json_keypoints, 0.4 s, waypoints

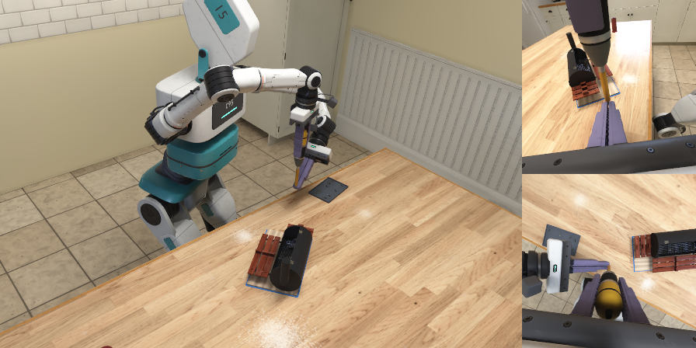R 430 0 273, 0 0 -100, 0 -100 0, 36. L 429 15 121, 0 -82 -57, -100 0 0, 2. Base. Camera 935 -1310 1094, -37 75 -55, 88 48 6
{"right": {"points": [429.5, 0.4, 393.2, 429.7, 28.2, 273.2, 429.6, -27.9, 273.3]}, "left": {"points": [429.1, 113.8, 189.3, 418.5, 14.9, 121.3, 440.2, 15.0, 121.3]}, "base": [0.0, 0.0, 0.000]}

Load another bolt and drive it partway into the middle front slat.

{"right": {"points": [429.1, 1.3, 393.2, 429.0, 23.8, 273.1, 428.9, -22.2, 273.3]}, "left": {"points": [428.4, 123.4, 163.9, 418.3, 12.0, 119.4, 438.8, 12.0, 119.4]}}
